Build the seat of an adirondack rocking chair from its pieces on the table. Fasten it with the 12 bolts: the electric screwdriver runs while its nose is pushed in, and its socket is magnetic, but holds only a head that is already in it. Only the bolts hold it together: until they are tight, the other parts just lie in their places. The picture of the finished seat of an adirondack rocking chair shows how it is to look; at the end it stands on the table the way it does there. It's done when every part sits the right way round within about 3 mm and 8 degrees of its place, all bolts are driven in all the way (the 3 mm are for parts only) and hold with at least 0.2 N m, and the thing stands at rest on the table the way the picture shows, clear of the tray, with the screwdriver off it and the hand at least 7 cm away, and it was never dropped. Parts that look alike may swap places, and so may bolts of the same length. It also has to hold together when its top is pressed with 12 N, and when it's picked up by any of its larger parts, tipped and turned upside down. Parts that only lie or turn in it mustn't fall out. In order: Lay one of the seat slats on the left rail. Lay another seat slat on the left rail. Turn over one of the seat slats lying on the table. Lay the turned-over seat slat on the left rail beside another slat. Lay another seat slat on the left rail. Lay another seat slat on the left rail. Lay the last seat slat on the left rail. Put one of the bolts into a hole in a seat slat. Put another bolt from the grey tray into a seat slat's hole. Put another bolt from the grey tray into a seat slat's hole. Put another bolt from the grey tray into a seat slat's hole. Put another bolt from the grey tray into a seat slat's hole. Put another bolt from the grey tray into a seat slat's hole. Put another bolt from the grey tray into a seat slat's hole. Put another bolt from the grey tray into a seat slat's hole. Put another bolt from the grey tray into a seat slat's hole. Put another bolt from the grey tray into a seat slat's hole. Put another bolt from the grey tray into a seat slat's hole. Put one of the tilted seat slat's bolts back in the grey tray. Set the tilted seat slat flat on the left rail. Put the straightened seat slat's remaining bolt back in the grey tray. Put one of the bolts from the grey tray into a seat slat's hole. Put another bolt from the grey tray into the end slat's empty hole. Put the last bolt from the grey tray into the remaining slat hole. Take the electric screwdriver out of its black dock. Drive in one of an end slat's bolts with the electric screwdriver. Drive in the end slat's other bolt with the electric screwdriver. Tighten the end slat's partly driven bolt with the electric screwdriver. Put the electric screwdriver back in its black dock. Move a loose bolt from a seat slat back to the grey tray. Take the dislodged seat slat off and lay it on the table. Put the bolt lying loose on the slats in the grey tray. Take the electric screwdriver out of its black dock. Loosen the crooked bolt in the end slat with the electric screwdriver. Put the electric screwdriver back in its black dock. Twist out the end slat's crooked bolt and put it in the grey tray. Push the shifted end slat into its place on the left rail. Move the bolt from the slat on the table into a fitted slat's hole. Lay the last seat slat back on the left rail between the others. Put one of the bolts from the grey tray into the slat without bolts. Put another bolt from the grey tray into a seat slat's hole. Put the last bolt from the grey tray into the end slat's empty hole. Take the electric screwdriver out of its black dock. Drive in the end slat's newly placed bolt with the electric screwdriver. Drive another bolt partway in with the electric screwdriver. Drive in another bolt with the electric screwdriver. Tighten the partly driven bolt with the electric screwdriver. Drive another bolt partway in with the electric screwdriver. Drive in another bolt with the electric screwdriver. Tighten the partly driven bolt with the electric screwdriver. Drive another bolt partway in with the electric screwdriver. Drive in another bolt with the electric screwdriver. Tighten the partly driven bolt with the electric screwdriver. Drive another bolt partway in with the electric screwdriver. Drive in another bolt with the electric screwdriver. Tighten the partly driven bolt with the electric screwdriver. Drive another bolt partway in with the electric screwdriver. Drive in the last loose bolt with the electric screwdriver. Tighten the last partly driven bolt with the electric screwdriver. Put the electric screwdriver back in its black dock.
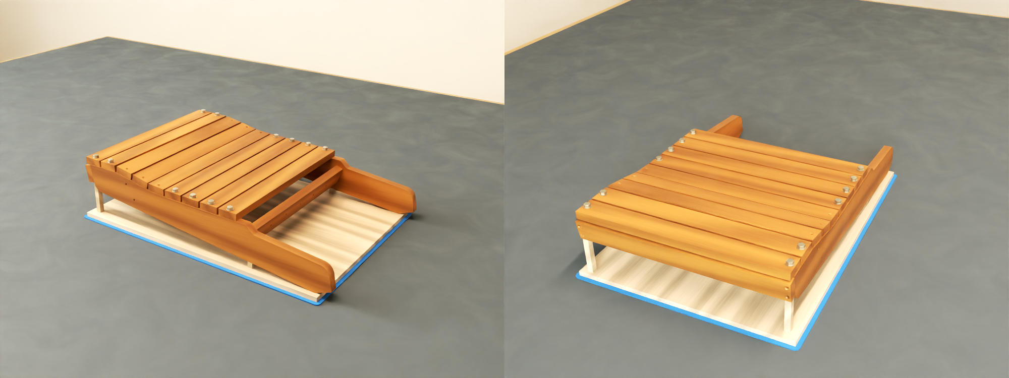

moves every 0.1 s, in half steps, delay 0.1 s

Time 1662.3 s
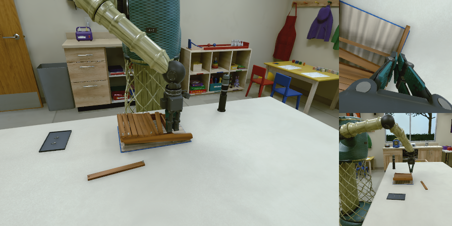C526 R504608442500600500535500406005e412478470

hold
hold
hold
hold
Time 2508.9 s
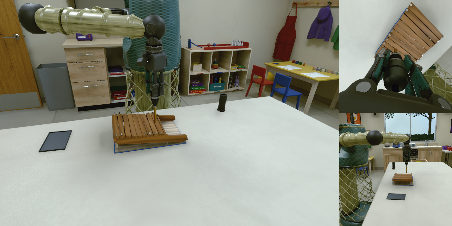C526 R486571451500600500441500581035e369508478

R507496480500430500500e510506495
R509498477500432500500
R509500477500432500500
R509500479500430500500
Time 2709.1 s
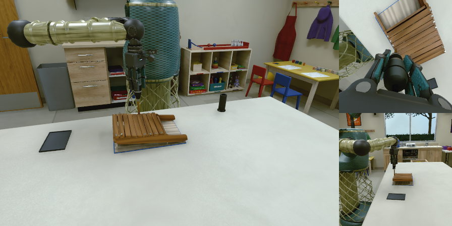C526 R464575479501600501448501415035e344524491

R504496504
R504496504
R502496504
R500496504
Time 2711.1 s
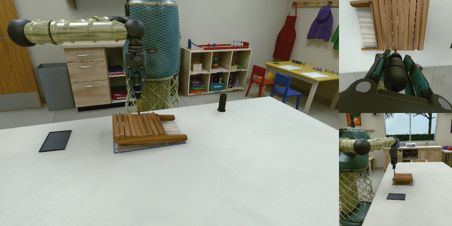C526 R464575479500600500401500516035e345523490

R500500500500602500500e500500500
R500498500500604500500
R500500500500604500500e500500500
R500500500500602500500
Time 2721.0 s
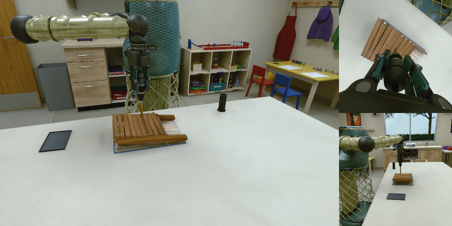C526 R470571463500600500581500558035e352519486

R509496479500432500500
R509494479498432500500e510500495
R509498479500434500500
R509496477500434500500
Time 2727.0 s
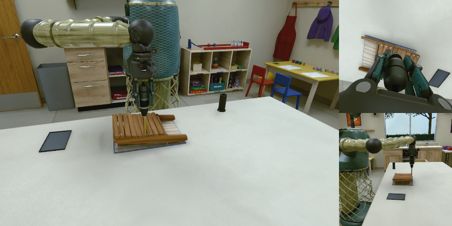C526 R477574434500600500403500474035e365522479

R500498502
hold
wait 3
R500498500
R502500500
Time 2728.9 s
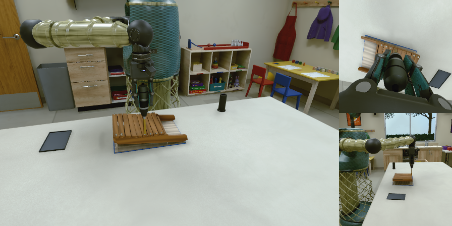C526 R476574434501600499403501474035e365523479

R504502500
R504502502
R502502502
R500502502
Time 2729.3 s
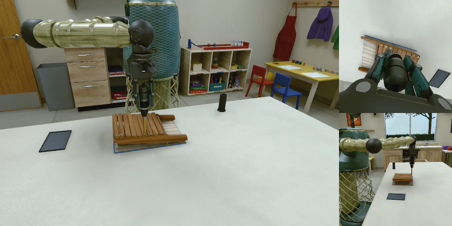C526 R477574433500600500403500474035e366522479

hold
R500504500
R500506500
R502508500
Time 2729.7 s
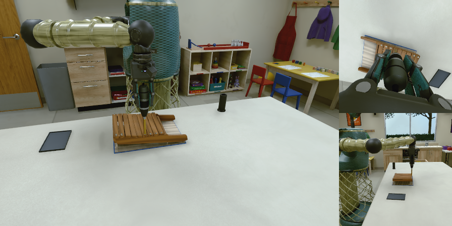C526 R477574434500600500403500474035e365522479

hold
hold
hold
R500502502
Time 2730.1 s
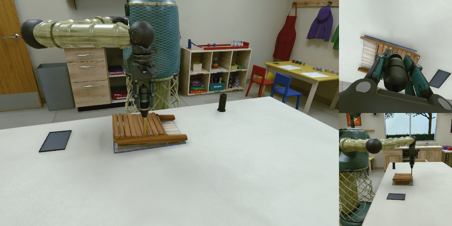C526 R477575433500600500403500474035e366523479

hold
R500504500
R500506500
R500508500
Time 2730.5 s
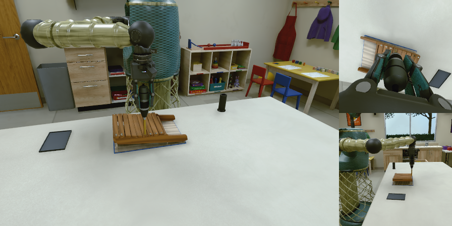C526 R477575434500600500403500474035e365523479

hold
R502508500
hold
hold
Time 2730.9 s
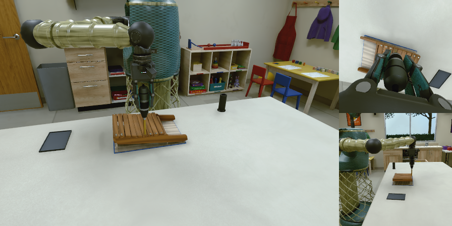C526 R477575434500600500403500474035e365523479

R500506502
hold
hold
hold
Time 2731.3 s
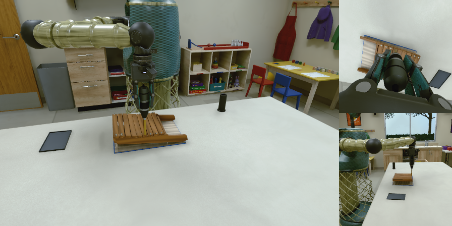C526 R477576434500600499403500474035e365523479

R500508500
hold
hold
hold
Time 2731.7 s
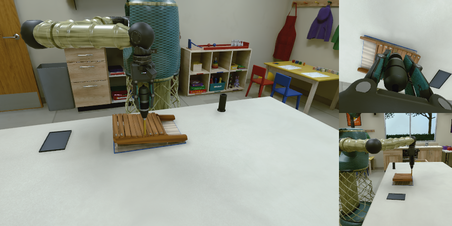C526 R477576434500600499403500474035e365523479

hold
hold
hold
hold
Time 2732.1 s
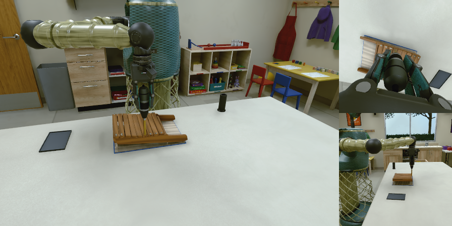C526 R477576434500600499403500474035e365523479

hold
hold
hold
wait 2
R500500500
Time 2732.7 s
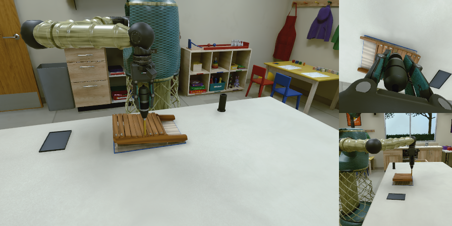C526 R477576434500600499404500474035e365523479

R500488500
R500482500
hold
hold
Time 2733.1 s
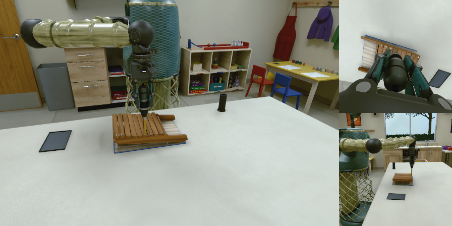C526 R477574433500600500403500474035e365522479

R502496502
hold
hold
hold
hold
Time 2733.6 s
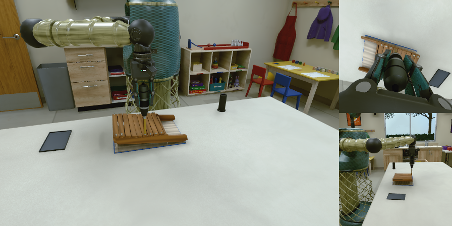C526 R477574434500600500403500474035e365522479

hold
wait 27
R497486510e494502502
R493476522
R485478547
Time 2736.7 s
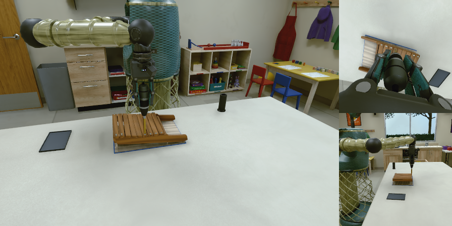C526 R476573434500600500403500474035e365522479

R476488572
R471496586e453502523
R469498588
R469500588
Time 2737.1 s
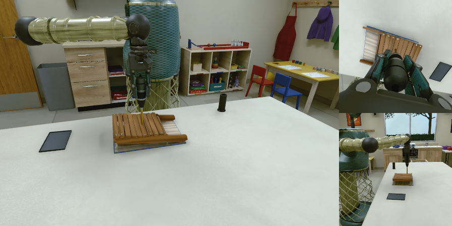C526 R473570445500600499403500474035e357521483

R472496590e457500525
R472498590
R471498584
R478502567
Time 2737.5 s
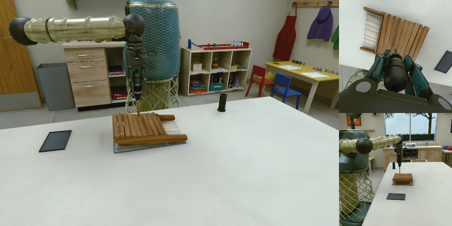C526 R466570467500600499403500474035e347521489

R487510547e483510511
R494510524
hold
hold
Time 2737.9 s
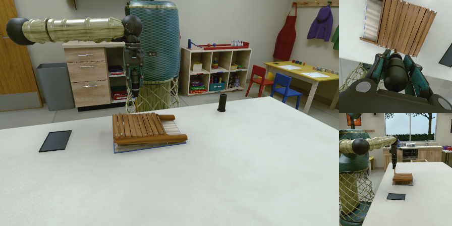C526 R462572477500600499403500474035e343522492

R502498502
hold
hold
hold
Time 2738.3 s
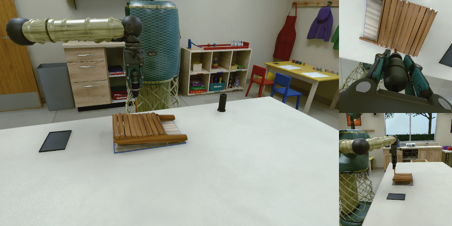C526 R462572478500600500403500474035e343522492

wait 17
R502496502
R508494507
R513498511
R513506509
R508512505
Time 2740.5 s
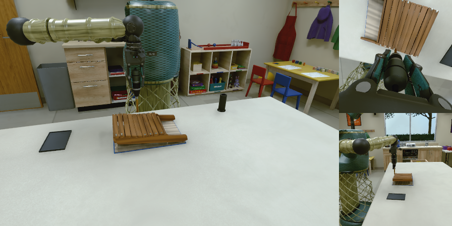C526 R463572479500600500403500474035e344522491

R504510502
R502504502
R500502502
R500500500
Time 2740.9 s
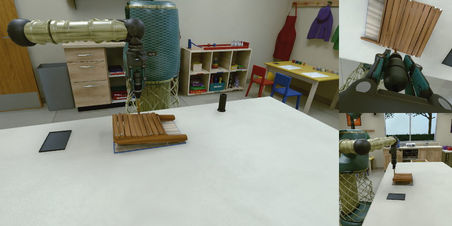C526 R464574479500600500403500474035e345523490

R502500498
hold
R504500500
R504500502
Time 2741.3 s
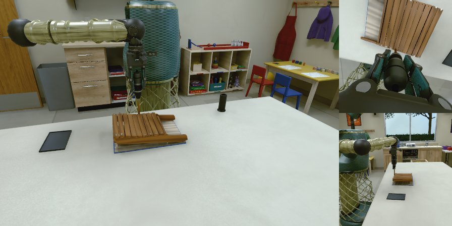C526 R464575479500600500403500474035e345523490

R502500504
R498500504
R496500502
hold
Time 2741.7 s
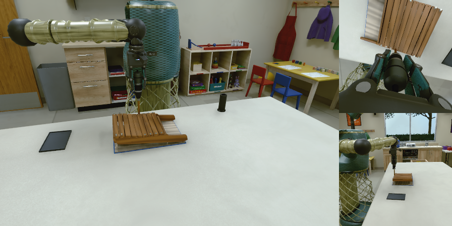C526 R465575480499600499404499474035e345522490

R498500498
hold
R500502498
R502502498
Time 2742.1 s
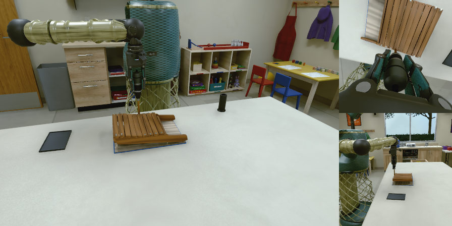C526 R464575479501600500403501474035e344523491

R504502500
hold
R502502502
R500502502
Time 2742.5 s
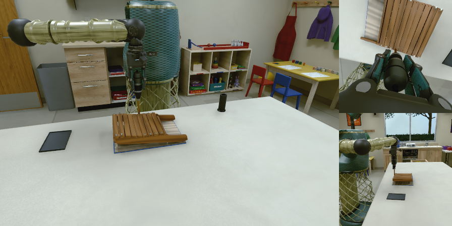C526 R464575479500600500403500474035e345523490

R500504502
R500504500
R500506500
R500506500
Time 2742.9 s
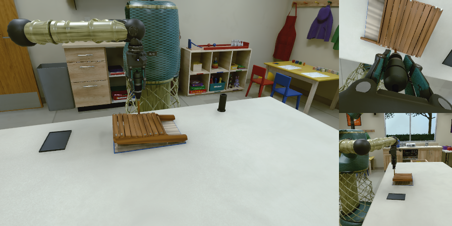C526 R464575480500600500403500474035e345523490

hold
hold
hold
hold
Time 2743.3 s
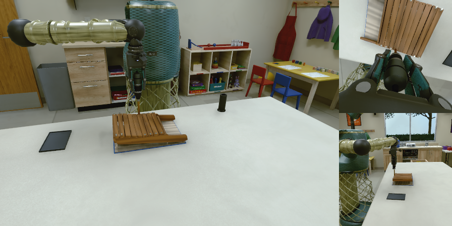C526 R464575479500600500403500474035e345523490

hold
R502504500
R502506500
R500508500
hold
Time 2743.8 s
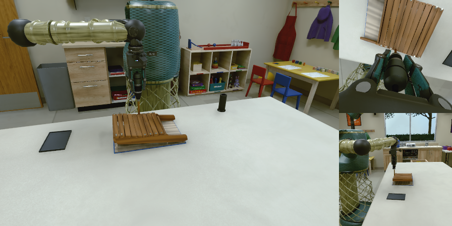C526 R464576479500600500404500474035e345523490

R500506500
hold
hold
hold
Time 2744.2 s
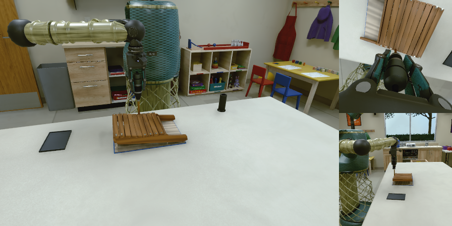C526 R464576479500600500404500474035e345523490

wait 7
R502498500
R502486500
R502482500e502498500
hold
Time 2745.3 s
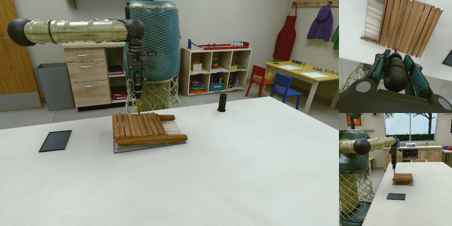C526 R464575479500600500403500474035e345522490

R500492502
hold
hold
hold
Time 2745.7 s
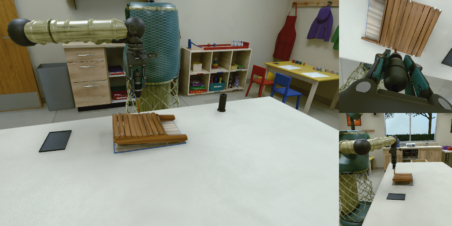C526 R464573479500600500403500474035e345523490

hold
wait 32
R498486500
R494470498
R474466494
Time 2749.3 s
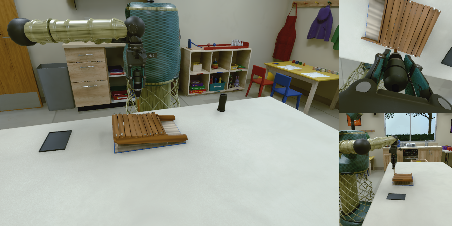C526 R464573479500600500403500474035e345522490

R443474487
R423486481e435506548
R418494477
R433502480
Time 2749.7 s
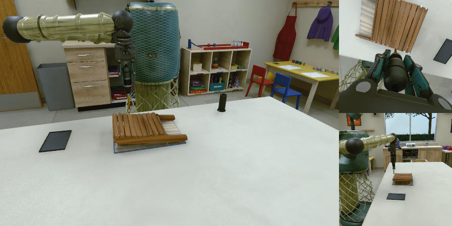C526 R451568476500600500403500474035e335521497

R455508489
R478510495
R492508498
R500504500
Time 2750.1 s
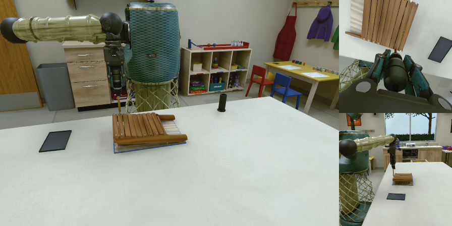C526 R443570474500600500404500474035e327522505

R502502502
R502500502
hold
R500498502
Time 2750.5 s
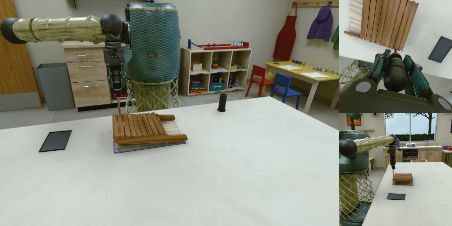C526 R442571474500600500403500474035e327523505

R498498502
R498498500
R498498498
R500498496
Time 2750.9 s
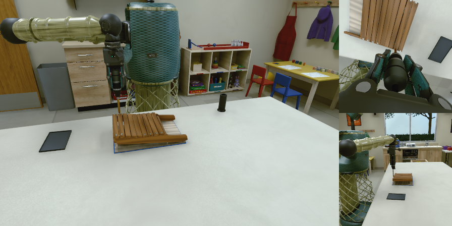C526 R442571474500600500403500474035e326523505

hold
R504498500
R506500500
R504500502
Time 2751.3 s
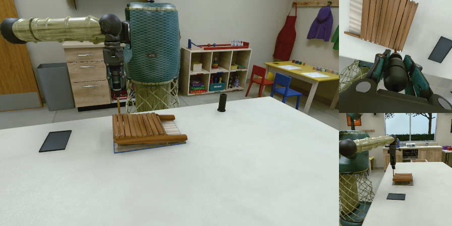C526 R442571473500600500403500474035e326523505

R502500504
hold
R498500502
hold
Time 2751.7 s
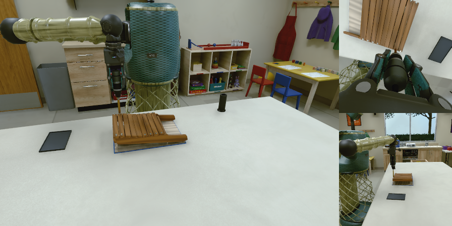C526 R442571474500600499403500474035e327523505

R500498500
hold
hold
hold
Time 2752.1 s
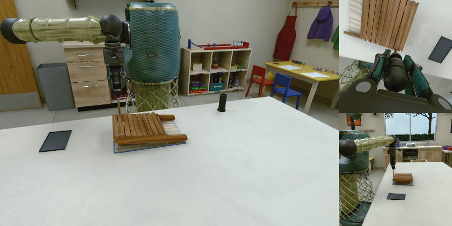C526 R442571474500600500403500474035e326523505

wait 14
R502500500
R502502500
hold
hold
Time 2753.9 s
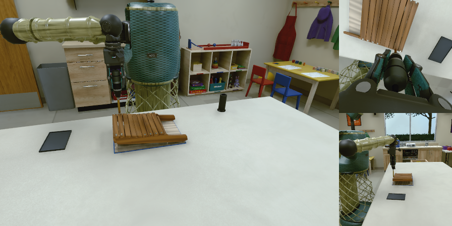C526 R442571474500600500403500474035e327523505

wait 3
R500504500
R500506500
R500508500
R502508502
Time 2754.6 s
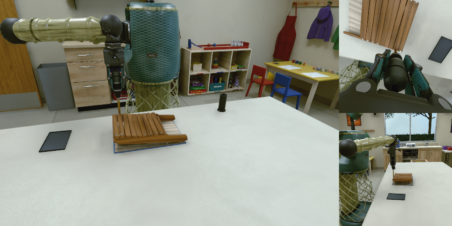C526 R442571474500600500403500474035e327523505

R502508502
hold
R500506500
hold
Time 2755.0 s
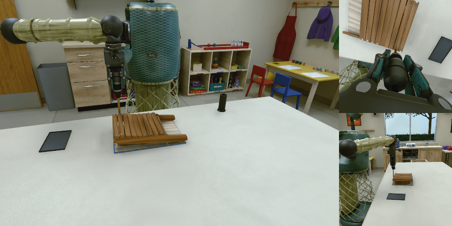C526 R443572474500600499403499474035e327523505

hold
hold
hold
hold
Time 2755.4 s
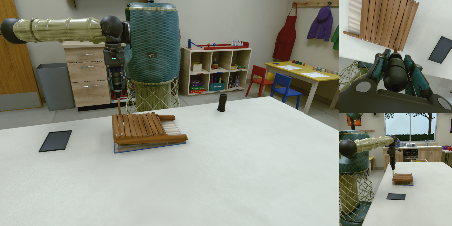C526 R442572474500600500403500474035e327523505

hold
hold
hold
hold
